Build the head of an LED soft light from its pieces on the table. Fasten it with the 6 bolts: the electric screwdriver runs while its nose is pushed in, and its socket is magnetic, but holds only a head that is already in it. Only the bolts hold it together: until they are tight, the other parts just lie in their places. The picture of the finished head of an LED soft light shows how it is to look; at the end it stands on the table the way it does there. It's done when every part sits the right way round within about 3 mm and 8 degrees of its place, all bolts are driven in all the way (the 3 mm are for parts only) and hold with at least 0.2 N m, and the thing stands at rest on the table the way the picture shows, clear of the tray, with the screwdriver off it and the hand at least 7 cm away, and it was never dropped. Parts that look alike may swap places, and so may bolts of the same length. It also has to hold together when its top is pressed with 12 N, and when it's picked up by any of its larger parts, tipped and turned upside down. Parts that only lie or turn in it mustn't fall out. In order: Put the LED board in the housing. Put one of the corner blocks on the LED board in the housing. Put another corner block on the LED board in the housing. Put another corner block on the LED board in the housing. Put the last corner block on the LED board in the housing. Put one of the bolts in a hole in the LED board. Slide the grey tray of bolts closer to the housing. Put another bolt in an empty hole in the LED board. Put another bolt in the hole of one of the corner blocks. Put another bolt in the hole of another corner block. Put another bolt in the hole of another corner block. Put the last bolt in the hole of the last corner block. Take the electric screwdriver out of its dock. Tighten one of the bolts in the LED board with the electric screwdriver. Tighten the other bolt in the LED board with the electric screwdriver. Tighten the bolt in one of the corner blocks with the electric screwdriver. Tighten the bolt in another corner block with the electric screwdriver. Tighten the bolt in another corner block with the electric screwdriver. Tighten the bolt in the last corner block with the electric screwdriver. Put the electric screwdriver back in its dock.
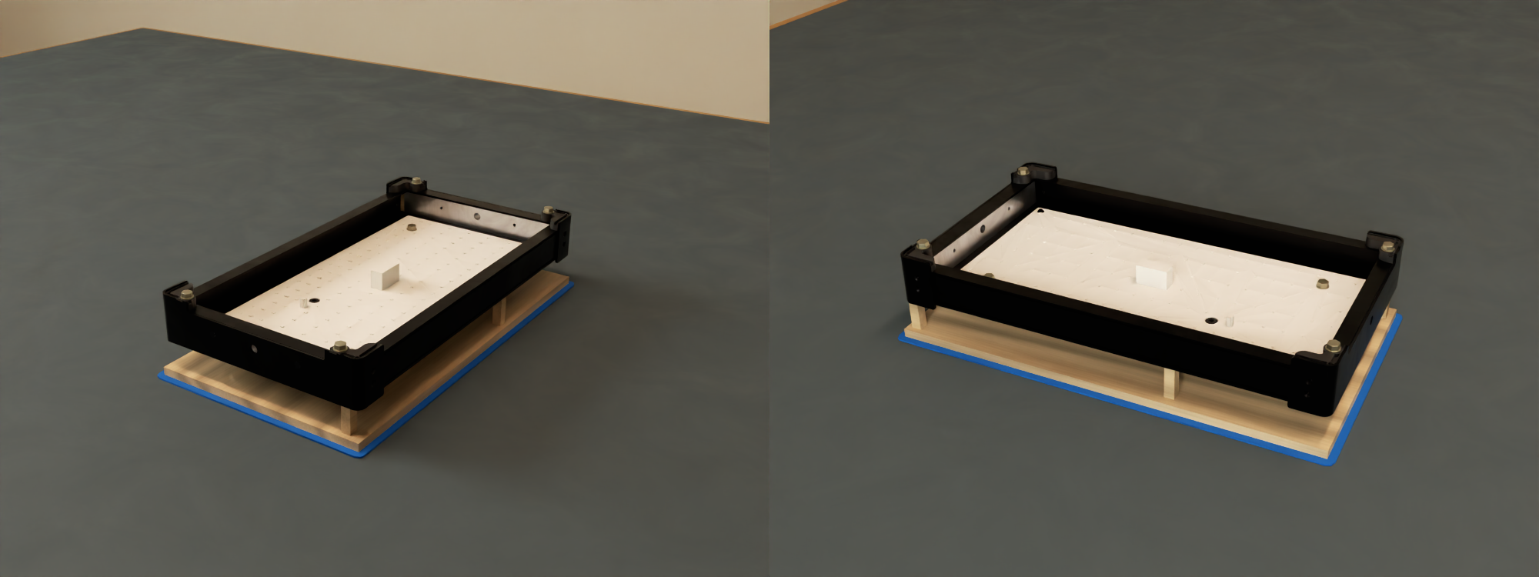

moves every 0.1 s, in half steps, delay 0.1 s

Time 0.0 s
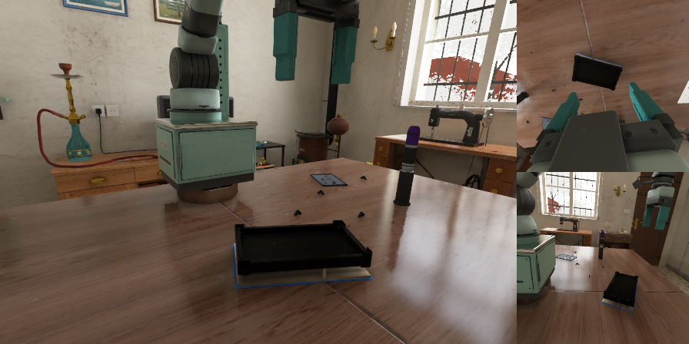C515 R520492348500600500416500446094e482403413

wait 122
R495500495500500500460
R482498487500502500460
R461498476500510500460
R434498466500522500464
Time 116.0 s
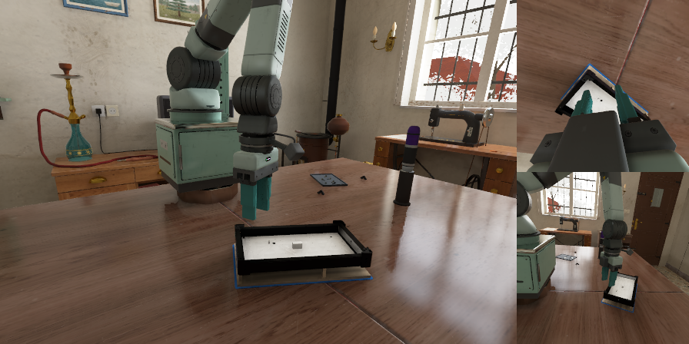C515 R502555381500600501551499586044e507421408

R563486592500480500500
R561490592500478500500
R561494592500474500500
R561498592500470500500
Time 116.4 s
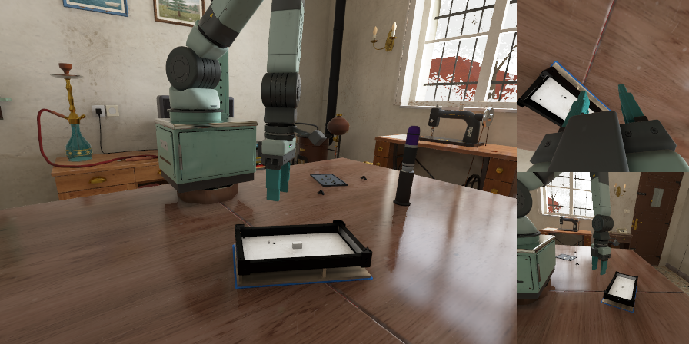C515 R515552401500600500537500593056e512416422

R560500590500466500500
R560500588500462500500
R564502590502458500500
R562506590502458500500
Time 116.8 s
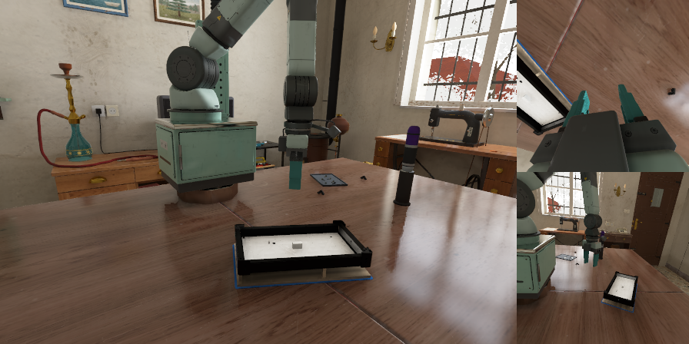C515 R528552420500600500512500599056e518415437

R562508590500454498500
R561510592500446498500
R560512590500442500500
R558518587500438500500
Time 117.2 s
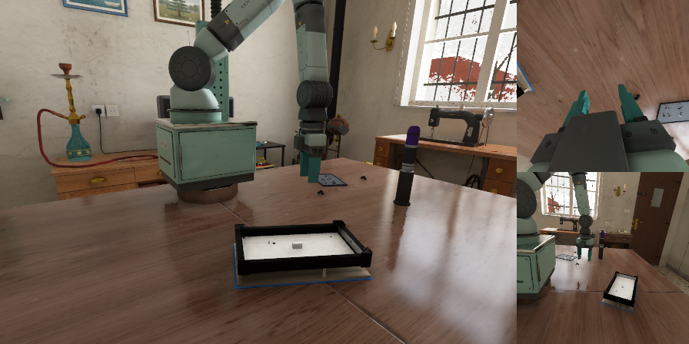C515 R541554439500600500476500597056e523417454

R555522579500438500500
R550524572502436500500
R543528563502438500500
R533532551500450498500
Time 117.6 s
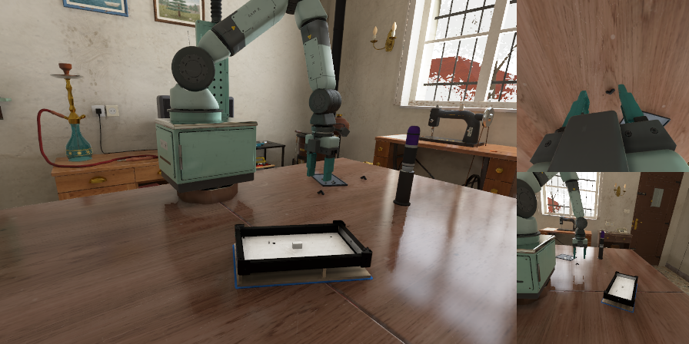C515 R552559456499600501435499576056e527423468

R525534538500468498500
R513528520500484500500
R507524507
R502514500
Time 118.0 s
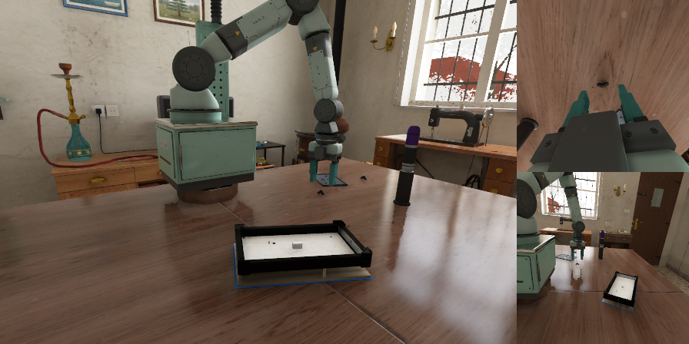C515 R556565462499600500420499561056e531429472

hold
hold
hold
hold
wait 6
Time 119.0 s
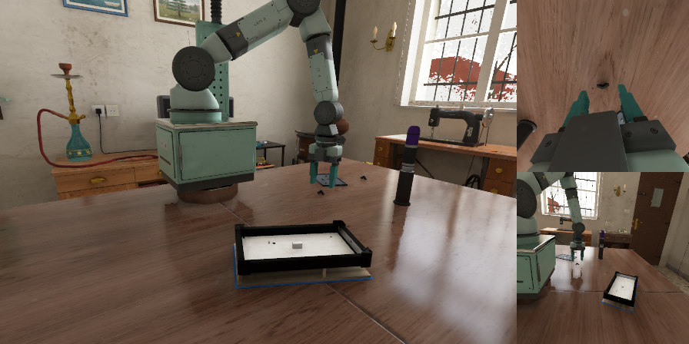C515 R556567462500600500421499561056e532431472

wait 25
R500500500500500500460
R503502505500502500460
R508504511500502500460
R512506516500504500469
R512508518
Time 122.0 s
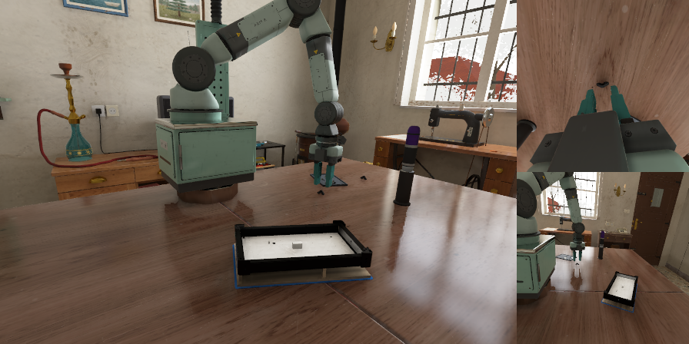C515 R557567463500600500421499561023e532431473

R508512513500504500500
R503514505
R500516500
R500516500
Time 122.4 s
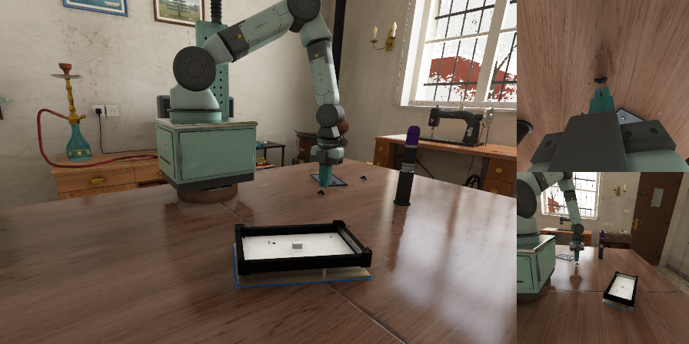C515 R559569466499600500423499564002e533434476

R498512498
R497506495
R493502491
R491500491
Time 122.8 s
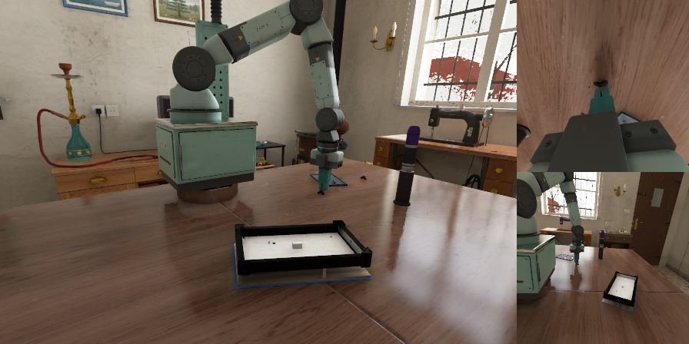C515 R558572465500600500423499564002e534436474

R491500491
R493500491500500500540
R495498493500500500540
R498496498500500500539
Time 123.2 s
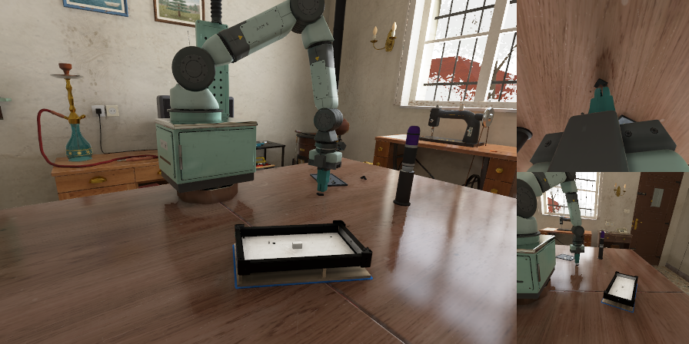C515 R557572463500600500423499564005e534435472

hold
hold
hold
hold
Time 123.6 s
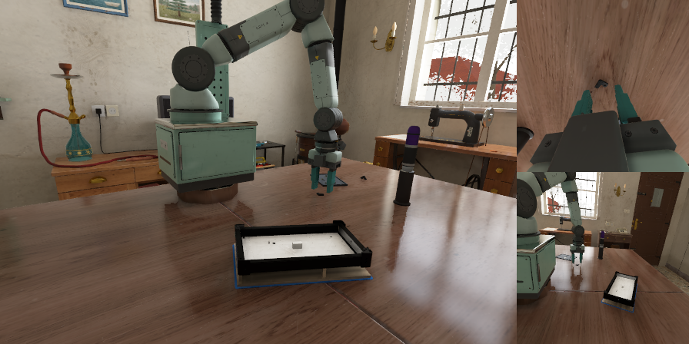C515 R556571463500600500423499564044e534435472

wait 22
R500502500500496500492
R500506500500492500500
R500510500500492500500
R500510500
R500508500
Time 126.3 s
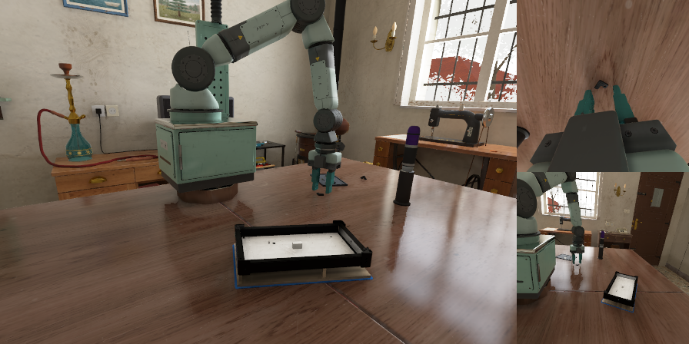C515 R556572463499600500420499560036e535436471

hold
R500504500
R500504500
R500504500
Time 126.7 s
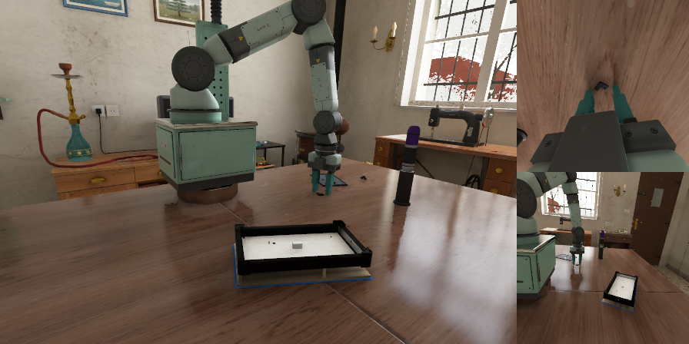C515 R556574463500600500420499560036e535437471

hold
R500502500
R500504500
R500504500
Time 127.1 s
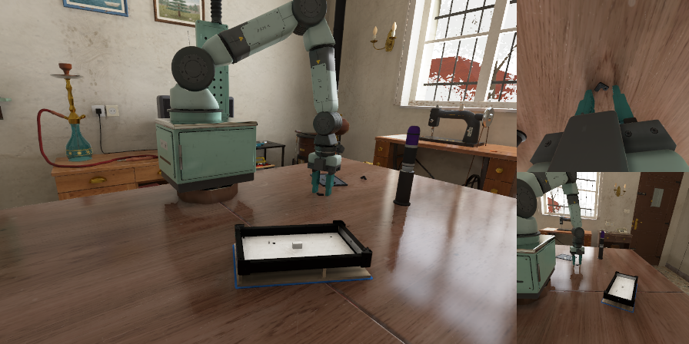C515 R556574463500600500420500560036e536437470

R500500500
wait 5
R500500500500500500497
hold
R500500500500500500497
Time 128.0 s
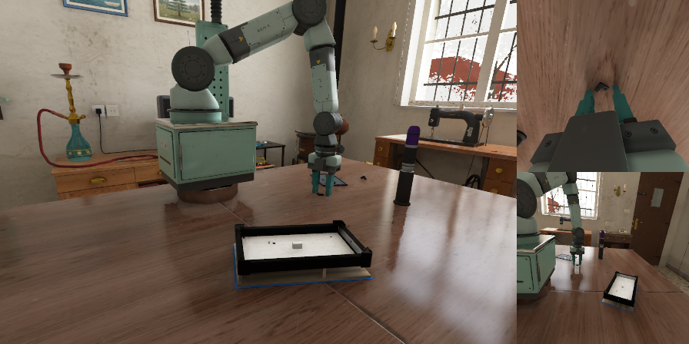C515 R556574463500600500420500560034e536437470

R500500500500500500497
R500500500500500500497
R500500500500500500497
R500500500500500500497
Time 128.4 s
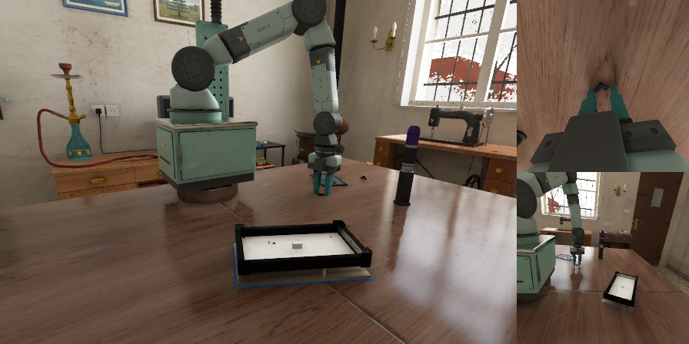C515 R556574463500600500420500560028e536437470

R500500500500500500497
R500500500500500500497
hold
R500500500500500500497
hold
R500500500500500500497
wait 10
R500494500
R500482500
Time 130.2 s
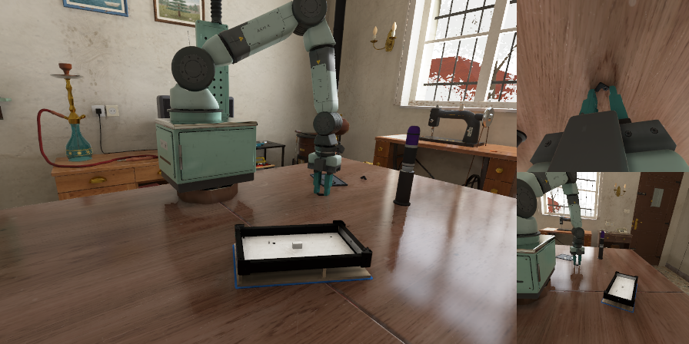C515 R556574463500600500420500560025e536437470

R485470494
R462464482
R442464465
R431464449
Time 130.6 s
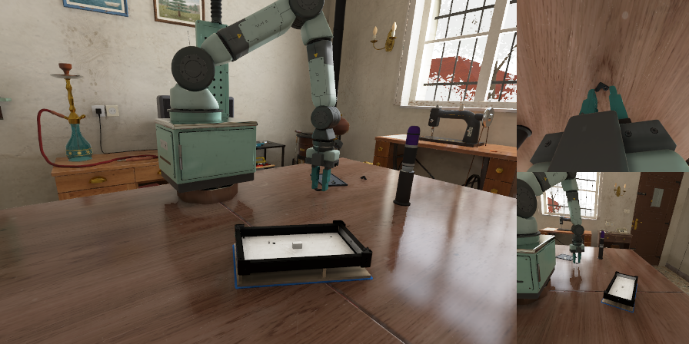C515 R553569461500600500420500560025e533432469

R427470435
R428474427
R433480421500502500500
R435482418
